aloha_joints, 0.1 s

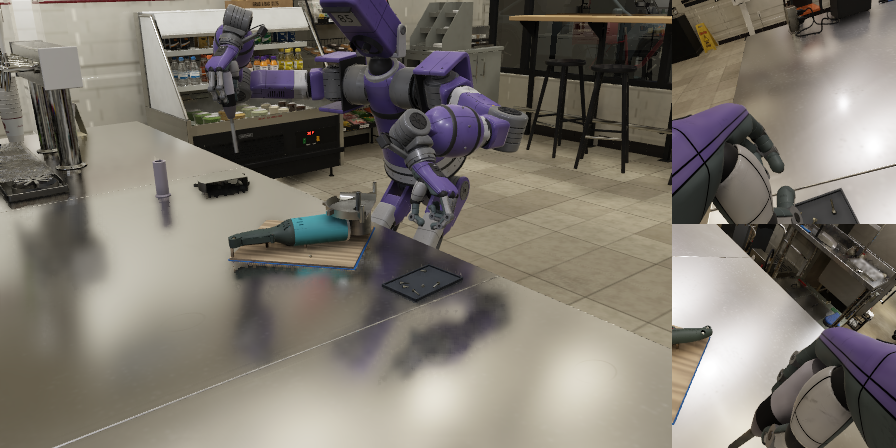R joints 120 52 -43 109 77 -103 41, 518 -215 323, -3 8 -100, 99 14 -1, 29, tips 16 23 124, 24 67 125, 6 67 125, -10 43 55. L joints 103 61 -63 88 37 -93 109, 612 467 125, 31 -1 -95, -11 -99 -3, 8, tips 18 -31 107, 18 -63 108, 6 -43 74, -10 -40 66. Torso joints 310. Base. Camera 1630 1075 572, -72 -60 -34, -63 77 -2
[1.796, 1.067, -1.092, 1.536, 0.648, -1.627, 1.899, 0.08, 0.018, -0.031, 0.107, 0.018, -0.063, 0.108, 0.006, -0.043, 0.074, -0.010, -0.040, 0.066, 2.089, 0.912, -0.750, 1.894, 1.353, -1.806, 0.717, 0.30, 0.016, 0.023, 0.124, 0.024, 0.067, 0.125, 0.006, 0.067, 0.125, -0.010, 0.043, 0.055, 0.310, 0.000, 0.000, 0.000]

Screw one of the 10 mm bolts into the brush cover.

[1.692, 1.052, -1.111, 1.510, 0.586, -1.545, 1.970, 0.08, 0.018, -0.031, 0.106, 0.018, -0.063, 0.107, 0.006, -0.043, 0.074, -0.010, -0.041, 0.066, 2.087, 0.939, -0.747, 1.925, 1.351, -1.814, 0.684, 0.15, 0.019, 0.053, 0.114, 0.021, 0.049, 0.119, 0.006, 0.054, 0.119, -0.010, 0.043, 0.055, 0.309, 0.000, 0.000, 0.000]
